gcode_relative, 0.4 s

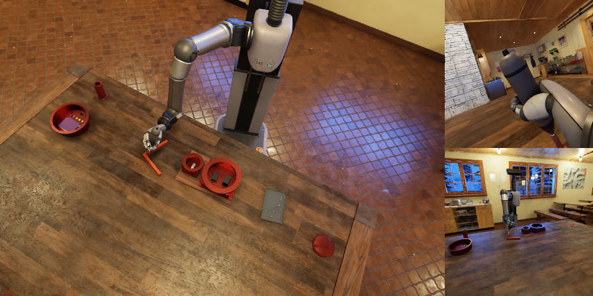R 574 -400 154, 93 25 -25, 32 -90 29, 0, tips 14 39 101, 18 46 103, 3 47 104, -10 45 102. Base. Camera 1139 -134 1168, -52 1 -85, -14 98 10

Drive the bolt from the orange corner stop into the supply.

G91 G1 X-0.1 Y-7.4 Z1.6 A1.9 B-1.0 C-2.6 S0.0
